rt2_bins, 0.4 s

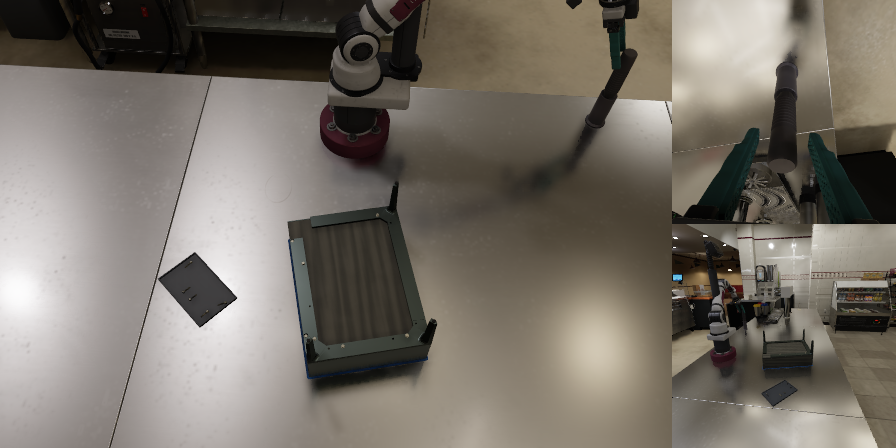R -90 578 206, 14 38 -91, -94 34 0, 52. Camera 981 36 1108, -54 -5 -84, -8 100 0

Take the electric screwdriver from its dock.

0 130 136 109 128 128 128 89
